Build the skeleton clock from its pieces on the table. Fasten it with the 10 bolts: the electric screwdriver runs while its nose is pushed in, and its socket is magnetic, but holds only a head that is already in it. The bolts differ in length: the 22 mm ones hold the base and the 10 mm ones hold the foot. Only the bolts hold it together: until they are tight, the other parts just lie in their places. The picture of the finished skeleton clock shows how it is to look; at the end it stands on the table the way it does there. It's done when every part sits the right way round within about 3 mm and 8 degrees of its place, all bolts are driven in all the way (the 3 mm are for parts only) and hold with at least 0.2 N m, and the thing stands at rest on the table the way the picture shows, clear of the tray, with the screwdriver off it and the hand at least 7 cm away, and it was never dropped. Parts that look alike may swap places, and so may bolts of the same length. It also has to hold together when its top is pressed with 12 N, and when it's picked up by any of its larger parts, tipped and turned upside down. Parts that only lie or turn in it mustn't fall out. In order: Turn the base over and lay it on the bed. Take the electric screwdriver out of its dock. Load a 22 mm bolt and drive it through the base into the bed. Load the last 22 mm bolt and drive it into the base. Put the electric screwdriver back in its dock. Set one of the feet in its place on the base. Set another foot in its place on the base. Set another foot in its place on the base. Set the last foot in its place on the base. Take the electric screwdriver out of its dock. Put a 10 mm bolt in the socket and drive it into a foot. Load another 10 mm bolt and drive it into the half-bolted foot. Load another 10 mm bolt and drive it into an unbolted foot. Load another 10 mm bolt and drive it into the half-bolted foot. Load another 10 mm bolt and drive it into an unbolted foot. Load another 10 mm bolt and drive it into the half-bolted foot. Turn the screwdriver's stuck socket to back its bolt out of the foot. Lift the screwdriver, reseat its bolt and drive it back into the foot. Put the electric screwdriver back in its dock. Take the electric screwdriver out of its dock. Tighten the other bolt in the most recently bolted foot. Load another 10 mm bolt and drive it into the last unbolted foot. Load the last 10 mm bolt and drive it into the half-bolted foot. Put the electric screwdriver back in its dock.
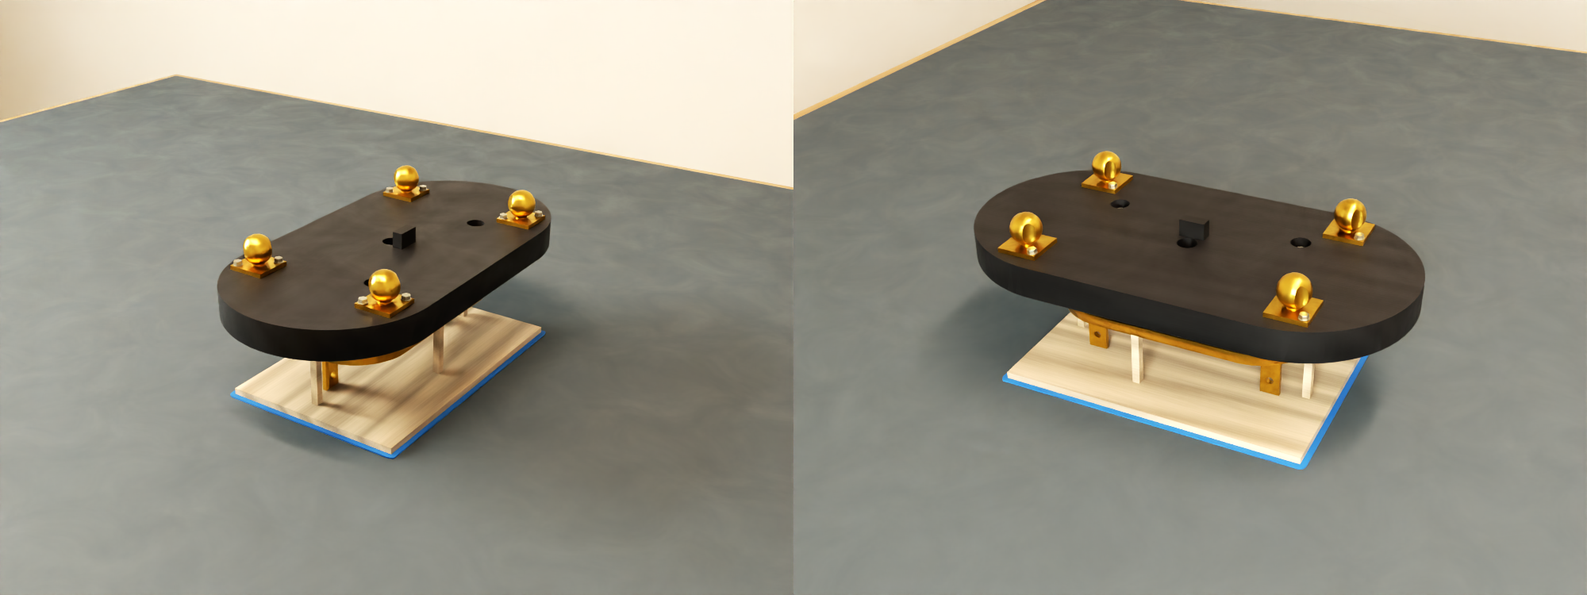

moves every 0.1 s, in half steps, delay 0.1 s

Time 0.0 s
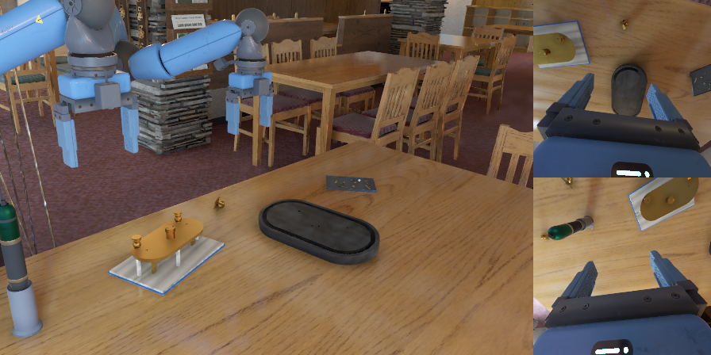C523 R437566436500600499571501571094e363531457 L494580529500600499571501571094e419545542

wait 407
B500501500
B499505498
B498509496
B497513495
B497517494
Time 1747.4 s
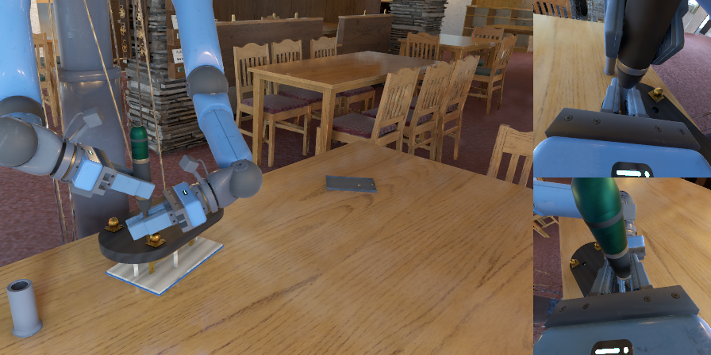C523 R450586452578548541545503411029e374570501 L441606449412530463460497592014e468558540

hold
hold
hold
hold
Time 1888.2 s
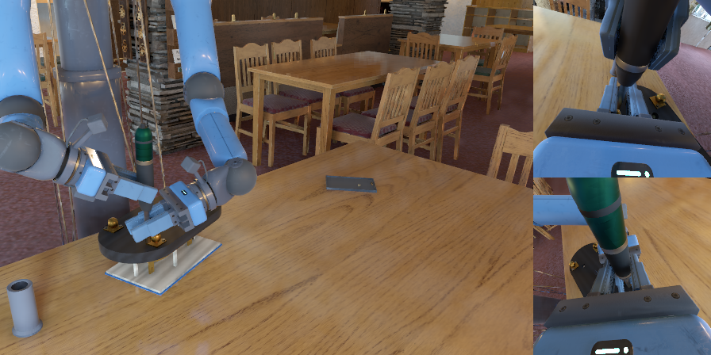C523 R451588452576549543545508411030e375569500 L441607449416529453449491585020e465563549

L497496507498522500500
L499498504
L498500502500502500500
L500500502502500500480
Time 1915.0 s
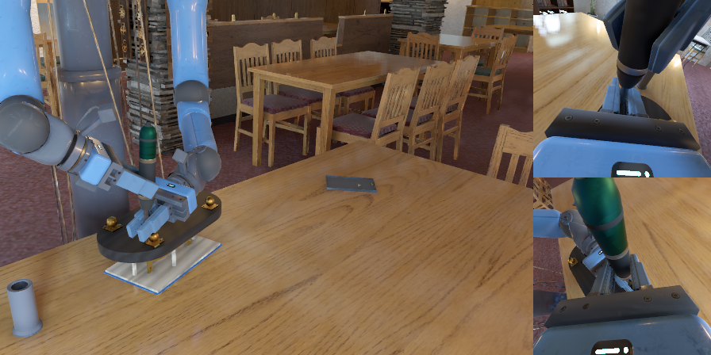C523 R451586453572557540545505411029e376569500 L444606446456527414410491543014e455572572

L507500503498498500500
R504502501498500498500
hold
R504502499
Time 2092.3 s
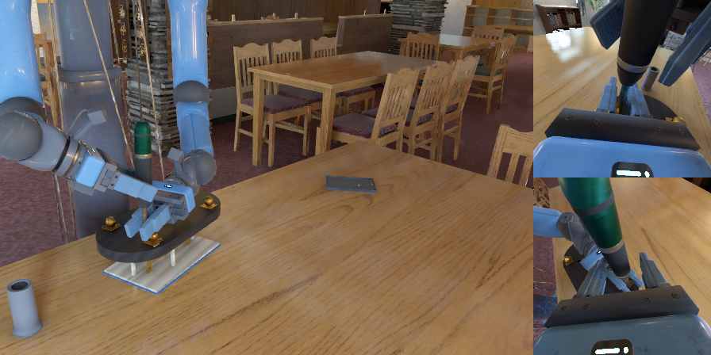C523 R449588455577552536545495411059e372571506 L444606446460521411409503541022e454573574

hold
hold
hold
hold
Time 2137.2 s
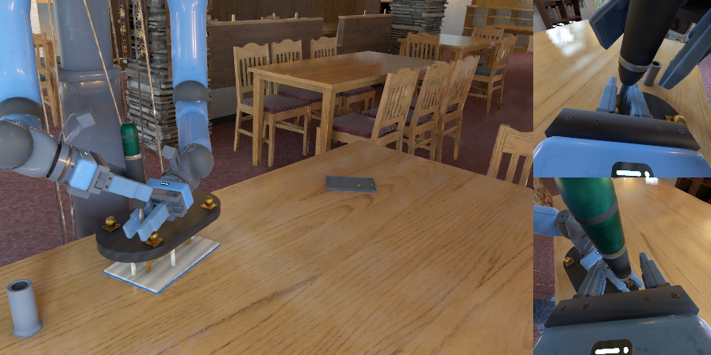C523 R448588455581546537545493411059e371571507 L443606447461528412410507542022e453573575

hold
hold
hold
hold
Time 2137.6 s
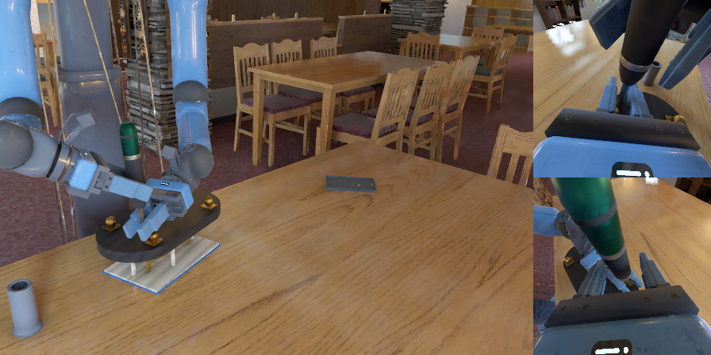C523 R448588455581546537545493411059e371571507 L443606447461528412410507542022e453573575

hold
hold
hold
hold
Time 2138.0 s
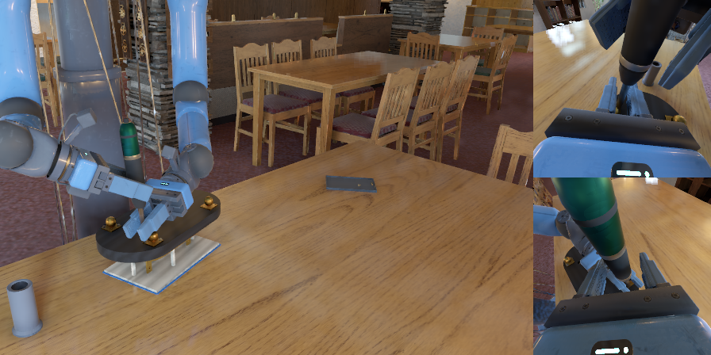C523 R448588455581546537545493411059e371571507 L443606447461528412410507542022e453573575

hold
hold
hold
hold
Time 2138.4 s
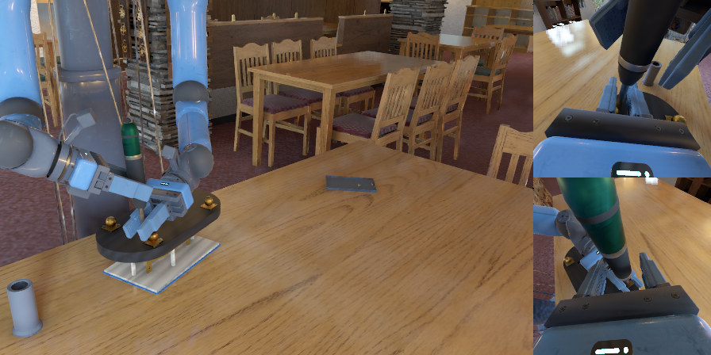C523 R448588455581546537545493411059e371571507 L443606447461528412410507542022e453573575

hold
hold
hold
hold
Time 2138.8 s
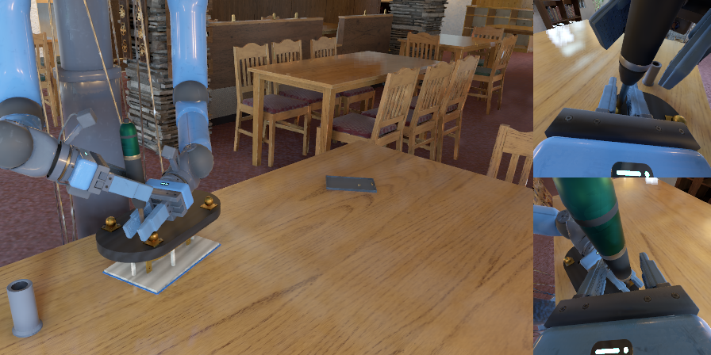C523 R448588455581546537545493411059e371571507 L443606447461528412410507542022e453573575

hold
hold
hold
hold
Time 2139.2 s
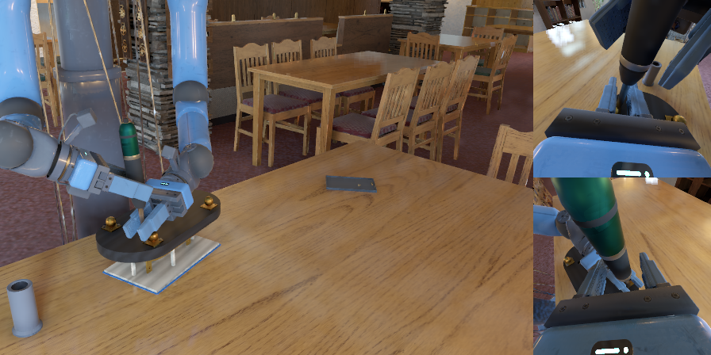C523 R448588455581546537545493411059e371571507 L443606447461528412410507542022e453573575

hold
hold
hold
hold
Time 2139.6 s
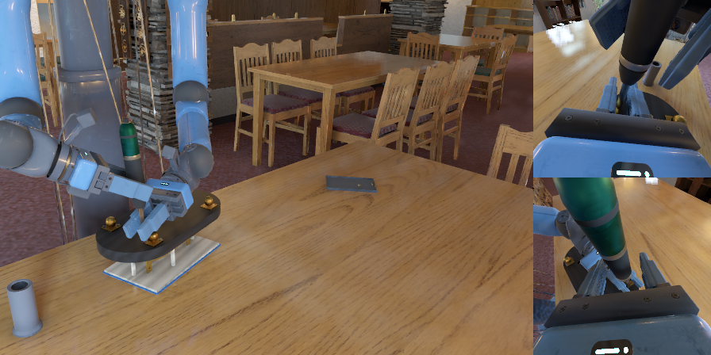C523 R448588455581546537545493411059e371571507 L443606447461528412410507542022e453573575

hold
L498500500500506500500
R500500498502500498500 L496502503502518500500
L494500503502528498500
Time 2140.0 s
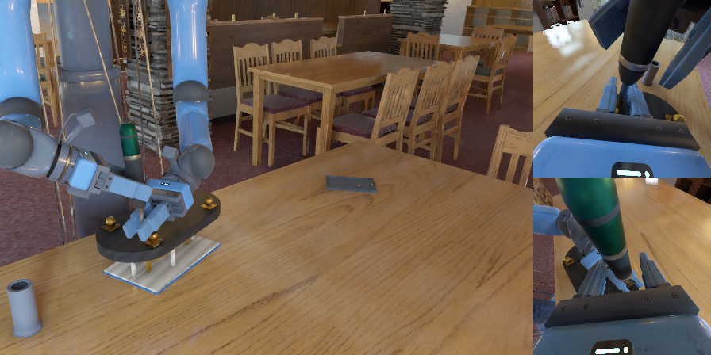C523 R448588455581546537545493411059e371571507 L443607447458528414411507545022e453573574

R498500498504500497500 L492498503502532498500
R498498498503500495500 L493500505502532498500
R498498498 L493500505502532498500
R498498500502500498500 L493500505502532498500
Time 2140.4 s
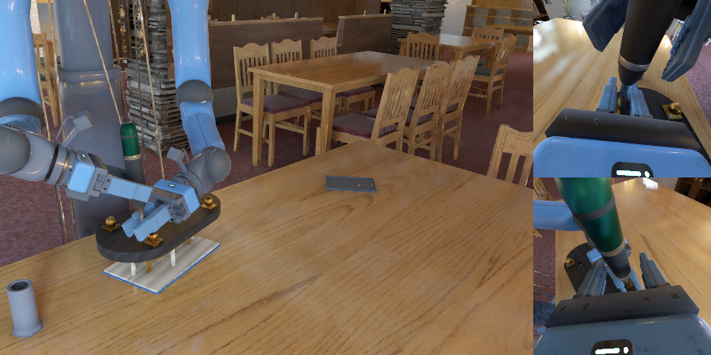C523 R448588454582543538545494411059e371571506 L442607448440530426424509565022e456571567

L495500507504532497500
L493500507504532497500
R500500500 L495500507504532497500
L495500505502532498500
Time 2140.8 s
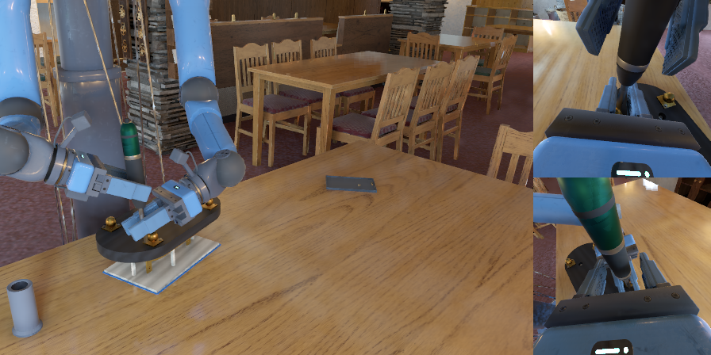C523 R447587455582542538545494411059e371571506 L440607449425532443442509581022e461568557

L495500505502532498500
L497498505504526497500
L498498502502514498500
L498500502500504500500
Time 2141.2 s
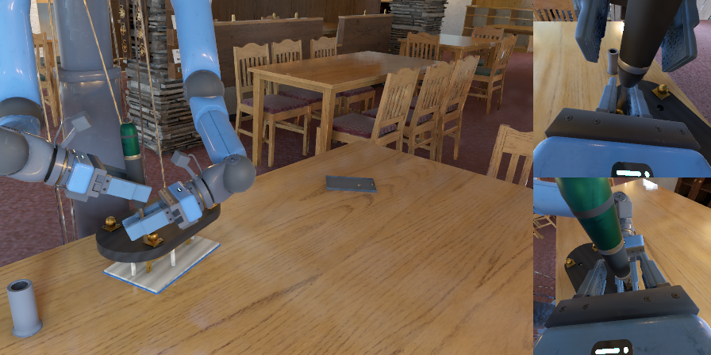C523 R447588454582542538545494411059e371571506 L440607450415534460460508591022e465562546

hold
hold
hold
hold
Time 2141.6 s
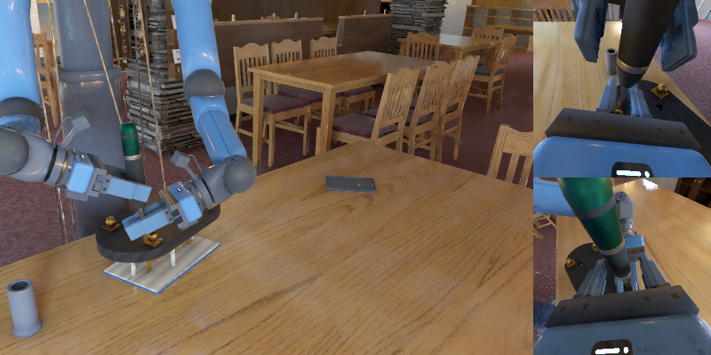C523 R447587455582542538545494411059e371571506 L439607450415534460461508592022e466561545

hold
hold
hold
hold
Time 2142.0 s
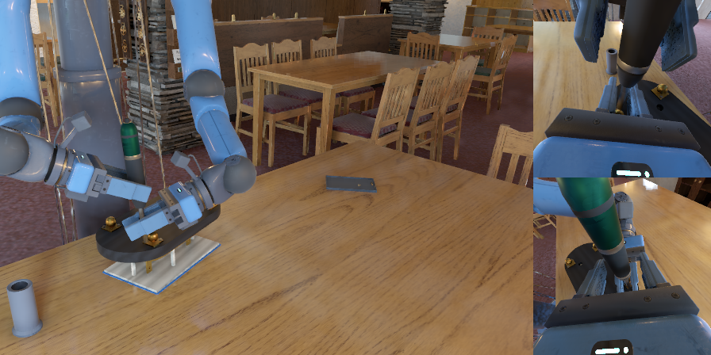C523 R447588454582542538545494411059e371571506 L439607450415534460461508592022e466561545

hold
hold
hold
hold
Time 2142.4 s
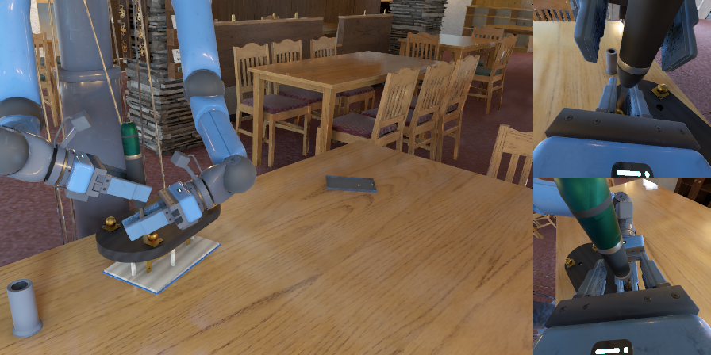C523 R447588455582542538545494411059e371571506 L439607450415534460461508592022e466561545

hold
hold
hold
hold
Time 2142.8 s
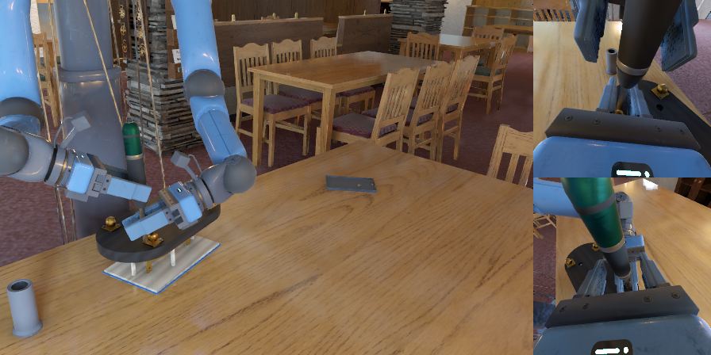C523 R447588455582542538545494411059e371571506 L439607450415534460461508592022e466561545

hold
hold
hold
hold
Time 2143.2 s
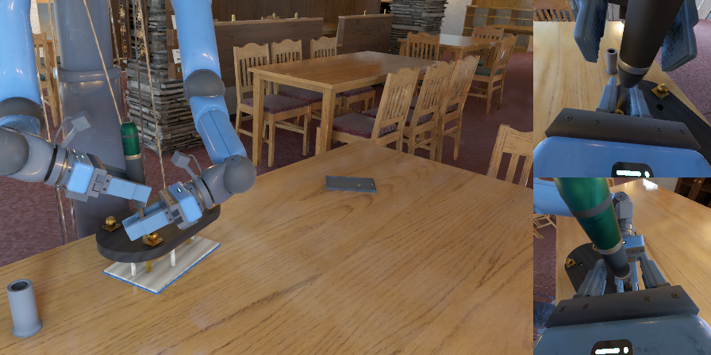C523 R447588455582542538545494411059e371571506 L439607450415534460461508592022e466561545

hold
hold
hold
hold
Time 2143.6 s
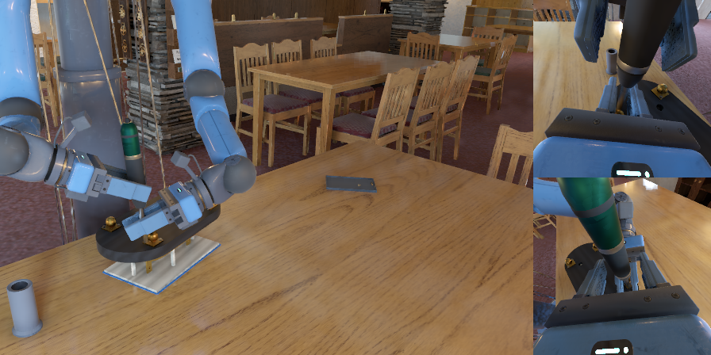C523 R447588455582542538545494411059e371571506 L439607450415534460461508592022e466561545

hold
hold
hold
hold
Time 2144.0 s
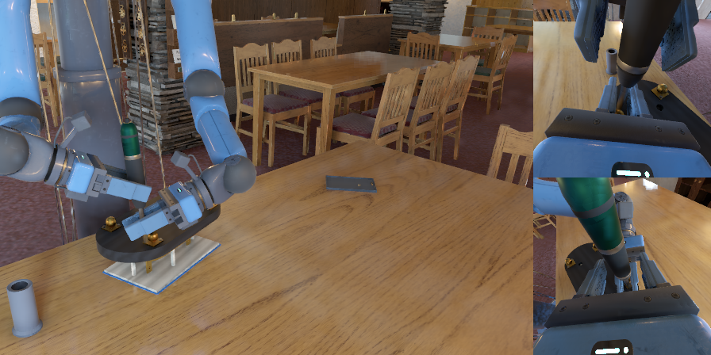C523 R447588455582542538545494411059e371571506 L439607450415534460461508592022e466561545

hold
hold
hold
hold
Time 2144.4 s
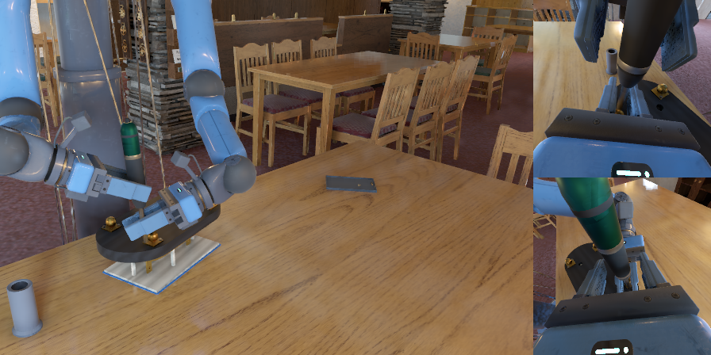C523 R447588455582542538545494411059e371571506 L439607450415534460461508592022e466561545

hold
hold
hold
hold
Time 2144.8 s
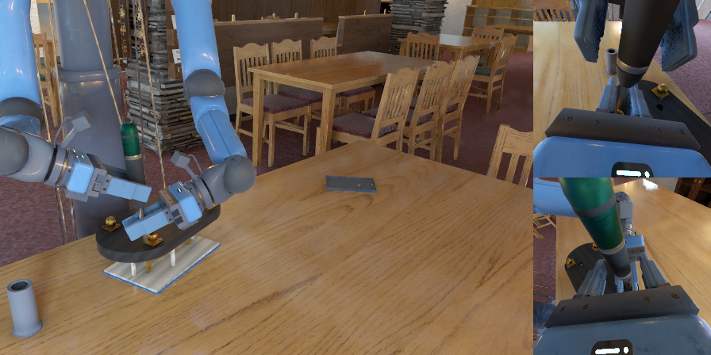C523 R447588455582542538545494411059e371571506 L439607450415534460461508592022e466561545

hold
hold
hold
hold
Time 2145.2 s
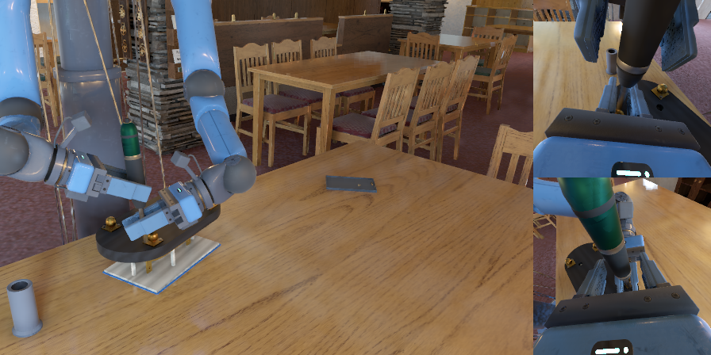C523 R447588455582542538545494411059e371571506 L439607450415534460461508592022e466561545

hold
hold
hold
hold
